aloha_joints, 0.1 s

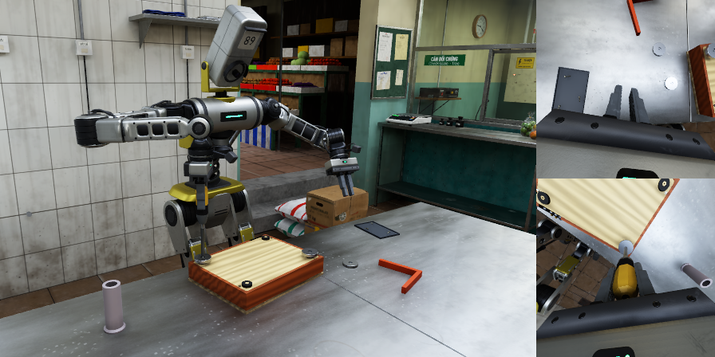R joints 85 77 -82 123 -89 93 1, 354 -315 232, 0 0 -100, 71 -70 0, 31. L joints 27 61 -33 125 -126 76 27, 440 247 174, 47 -17 -87, -34 -94 0, 15. Torso joints 434. Base. Camera 1262 -963 587, -69 68 -25, 70 71 2
[0.479, 1.058, -0.570, 2.177, -2.202, 1.329, 0.474, 0.13, 1.488, 1.335, -1.431, 2.139, -1.559, 1.631, 0.016, 0.28, 0.434, 0.000, 0.000, 0.000]

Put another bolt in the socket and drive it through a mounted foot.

[0.479, 1.059, -0.570, 2.177, -2.202, 1.328, 0.474, 0.13, 1.486, 1.346, -1.430, 2.140, -1.552, 1.627, 0.008, 0.00, 0.434, 0.000, 0.000, 0.000]
